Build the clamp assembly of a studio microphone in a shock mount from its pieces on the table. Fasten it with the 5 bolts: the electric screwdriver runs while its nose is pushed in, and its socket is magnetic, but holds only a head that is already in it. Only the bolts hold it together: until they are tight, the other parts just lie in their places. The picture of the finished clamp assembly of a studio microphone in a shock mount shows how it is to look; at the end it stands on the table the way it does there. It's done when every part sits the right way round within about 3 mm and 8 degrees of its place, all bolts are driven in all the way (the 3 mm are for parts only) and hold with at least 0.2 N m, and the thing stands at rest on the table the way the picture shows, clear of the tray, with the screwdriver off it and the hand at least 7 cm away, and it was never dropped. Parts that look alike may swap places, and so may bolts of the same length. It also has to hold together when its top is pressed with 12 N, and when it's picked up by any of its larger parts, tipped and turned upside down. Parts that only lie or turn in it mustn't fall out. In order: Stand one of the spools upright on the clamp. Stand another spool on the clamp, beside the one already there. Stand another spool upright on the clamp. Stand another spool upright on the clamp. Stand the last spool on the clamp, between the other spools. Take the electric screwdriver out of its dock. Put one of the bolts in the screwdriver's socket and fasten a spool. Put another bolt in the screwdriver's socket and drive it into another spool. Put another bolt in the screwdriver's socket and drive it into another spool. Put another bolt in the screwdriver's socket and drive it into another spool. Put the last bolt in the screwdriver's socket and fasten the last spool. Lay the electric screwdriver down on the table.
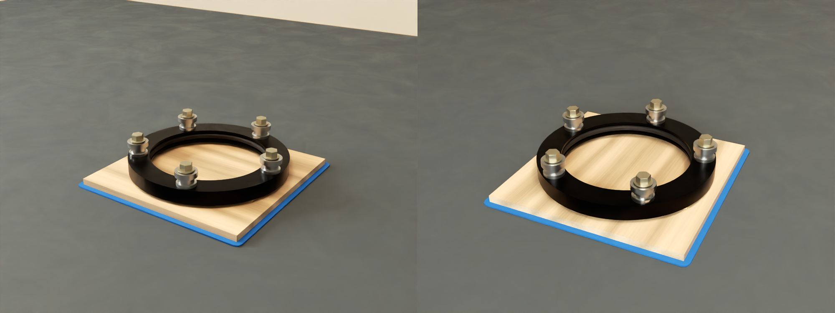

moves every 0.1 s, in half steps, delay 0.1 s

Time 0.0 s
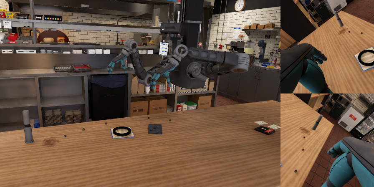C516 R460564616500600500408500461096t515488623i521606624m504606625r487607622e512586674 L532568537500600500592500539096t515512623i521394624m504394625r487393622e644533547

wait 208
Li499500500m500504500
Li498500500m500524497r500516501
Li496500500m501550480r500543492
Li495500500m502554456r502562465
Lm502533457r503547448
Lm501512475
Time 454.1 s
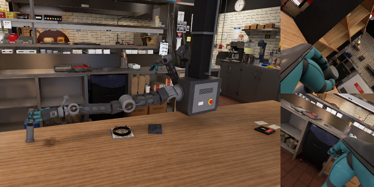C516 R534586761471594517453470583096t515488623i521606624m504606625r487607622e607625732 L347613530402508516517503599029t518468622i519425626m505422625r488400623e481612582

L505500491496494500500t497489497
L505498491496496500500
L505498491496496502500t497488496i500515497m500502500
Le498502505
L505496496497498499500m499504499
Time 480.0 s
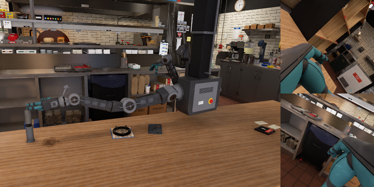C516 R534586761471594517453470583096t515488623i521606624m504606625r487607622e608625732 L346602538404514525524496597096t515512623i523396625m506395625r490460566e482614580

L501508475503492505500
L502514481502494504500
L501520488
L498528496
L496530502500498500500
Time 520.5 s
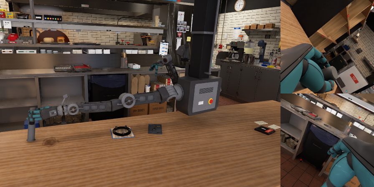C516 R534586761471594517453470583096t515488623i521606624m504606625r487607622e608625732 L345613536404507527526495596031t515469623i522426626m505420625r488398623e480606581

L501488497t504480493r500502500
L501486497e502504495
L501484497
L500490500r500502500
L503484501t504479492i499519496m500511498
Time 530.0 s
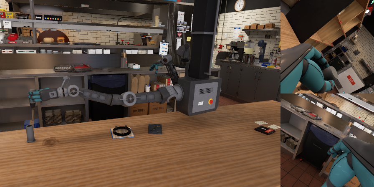C516 R534586761471594517453470583096t515488623i521606624m504606625r487607622e607625732 L347585537404507527526494596029t516469623i520427626m504423625r487420622e482603578

R500484500 L500482500
R497472499e502472499 L499472498
R497462499e504460498 L497462499
R498456501e505454497 L497454499t500476490
R500452500e504450498 L498450501
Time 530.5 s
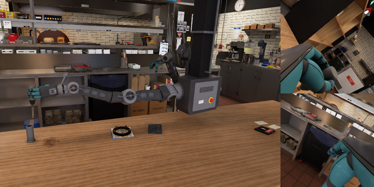C516 R534580761471594517453470583096t515488623i521606624m504606625r487607622e607619732 L347579537404507527526494596029t516469623i520427626m504423625r487420622e482597577

R500444500e503442496 L500442500e500444500
R500436500e503434496 L500436500e500436500
R498432501e505430496 L499430498e500430500
R499428498e505426493 L499426498e500426500
R499428498e507424492 L499424498e499424503
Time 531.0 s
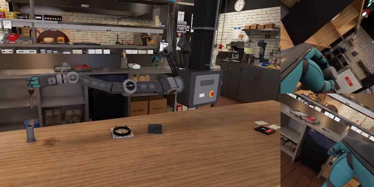C516 R534564761471594517453470583096t515488623i521606624m504606625r487607622e607603733 L347563537404507527526494596029t515469623i520427626m504423625r487420622e482581577

R500426500e511422490 L497426499e498420501
R500428500e512422488 L496422502e500416500
R500430500e513424485 L497418499e502414495
R499436498e514428484 L498418496e502414490
R499442498e516434483 L497422495e503418488
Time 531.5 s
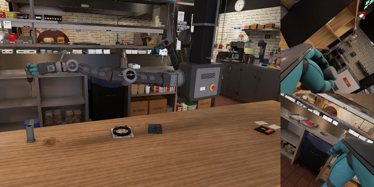C516 R534544761471594517453470583096t515488623i521606624m504606625r487607622e606584734 L347545537404507527527494596029t515469623i520427626m504423625r487420622e481563579

R498448501e515440481 L500428491e504426485
R499454503e515446481 L501438484t501477490e503434483
R500462500e517456481 L503450479e503446483
R500474500e517466481 L502466477e501462484
R499484498e515476481 L500484482e500480487
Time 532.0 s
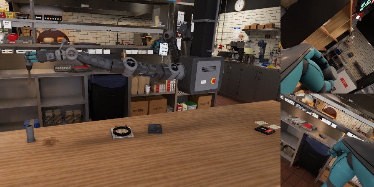C516 R534530761471594517453470583096t515488623i521606624m504606625r487607622e606570734 L346529539404506528527495596029t515469622i520427626m504423625r487420622e482547579

R500494500e515486481 L497494495e498496492
R500498500e513492485 Lt501477491
Re512494488 Le499520494
Re509496491 Le500532496
Re507496492 Le499530498
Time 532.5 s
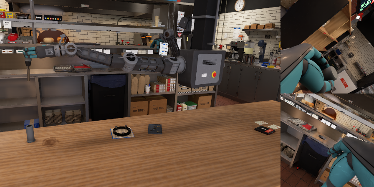C516 R534528761471594517453470583096t515488623i521606624m504606625r487607622e607567733 L346525539404507527527494596029t515469622i520427626m504423625r487420622e482541577

Re506492490 Le495522504
hold
Lt502471487i500520495m501509497
Lt503470486
Lt503468486i500522494m501511497r500504500
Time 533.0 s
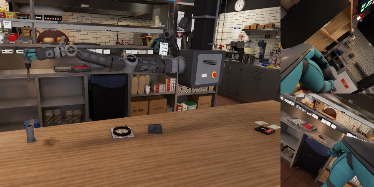C516 R534528761471594517453470583096t515488623i521606624m504606625r487607622e607568733 L346527537404507527526494596029t515469622i520427626m504423625r487420622e483543575

hold
hold
hold
hold
hold
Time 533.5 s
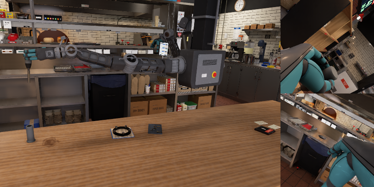C516 R534528761471594517453470583096t515488623i521606624m504606625r487607622e607568733 L346527537404507527526494596028t516469623i520427626m505424625r487421622e483543575

hold
hold
Le497506504
hold
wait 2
Lm500510497e497506504
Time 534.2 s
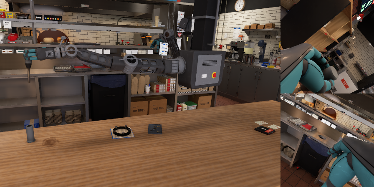C516 R534528761471594517453470583096t515488623i521606624m504606625r487607622e606568733 L347527537404507527526494596028t516469623i520427626m505424625r487421622e483543576

L497496512498504501500e495514509
L494492525498506501500e493526512
L501494515e493534512
L508506494500498500500r500504500e494540510
Re506498499 L513514485502498499500
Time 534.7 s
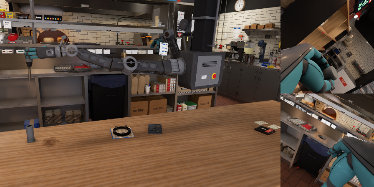C516 R534528761471594517453470583096t515488623i521606624m504606625r487607622e606568733 L346526541405507529529496596028t516468623i520427626m504424625r487421622e481546578

L514506489
L512508488t501469485
L517522503503502501500e501560511
L533514517501508502500
L543524524501510502500
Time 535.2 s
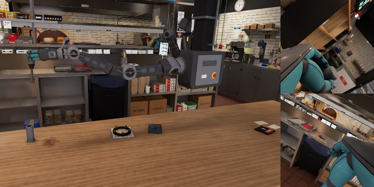C516 R534528761471594517453470583096t515488623i521606624m504606625r487607622e606567733 L350528541405507531530495595028t516468622i520427626m504424625r487421622e481557580

L551534537503512501500
L563534547501516502500
L567536552501518502500e533594526
L568534554501520502500
L567532556501520502500r501504499
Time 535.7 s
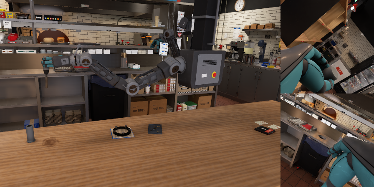C516 R534528761471594517453470583096t515488623i521606624m504606625r487607622e607567733 L368540554411507544544495590027t516468622i520427626m504424625r487421622e488588590

L566534559501520502500
L566534559501520502500e545564518
L564534558501520502500
L562536559500522500500
L561538562501522502500r500503500
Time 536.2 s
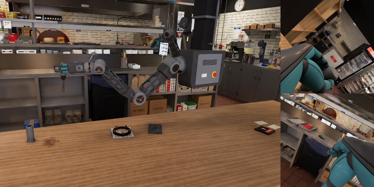C516 R534528761471594517453470583096t515488623i521606624m504606625r487607622e607567733 L385549567418507557557495582027t516468622i520427626m504424625r487422622e498603595

L566540563501520502500
L570540562501520502500
L569538560501522502500r500504500e561544515
L566534559503522501500
L566534557503522501500
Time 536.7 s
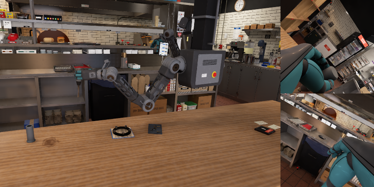C516 R534528761471594517453470583096t515488623i521606624m504606625r487607622e607567733 L405561583429507570570496571027t515468622i520427626m504424625r487422622e514617600

L566534559501522502500
L561532557501520502500
L551526551503518501500
L535518541503514501500
L523512529501510502500t503469486r500504499
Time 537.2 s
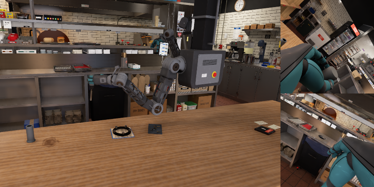C516 R534528761471594517453470583096t515488623i521606624m504606625r487607622e607567733 L422570596441507580580495559027t515468622i520427626m504424625r487422622e530625605

L511506514
L503500505
Lm500510498
hold
hold
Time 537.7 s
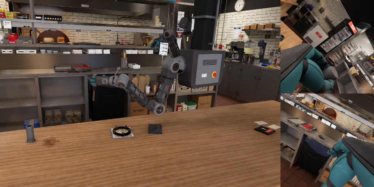C516 R534528761471594517453470583096t515488623i521606624m504606625r487607622e607567733 L424572599443506582582496557027t515468622i520427626m504424625r487422622e534626607

L501498502
B499500504
B497500512
B495501521
B492501530
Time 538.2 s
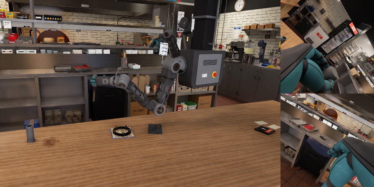C516 R531528759470594517451470582096t515488623i521606624m504606625r487607622e606567733 L426572594442506581581496559027t516468622i520427626m504424625r487422622e535626605

R499500498 B490501539
B488503547
B486504554
B484504561
B483506567
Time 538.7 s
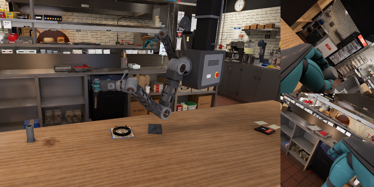C516 R514528737468594511438470573096t515488623i521606624m504606625r487607622e593567725 L438571556429506570570496572027t515468622i520427626m504424625r487422622e543626588

B482508571
B481508575
B480510578
B480512580
B481513581
